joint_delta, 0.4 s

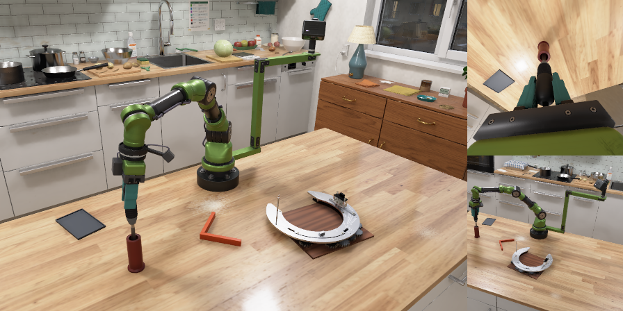R joints 48 41 -20 55 -21 94 13, 276 -481 221, -4 -15 -99, 97 -26 0, 31. Camera 1101 -796 747, -71 56 -42, 61 79 3

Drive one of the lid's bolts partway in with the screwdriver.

R498488483372420692405469
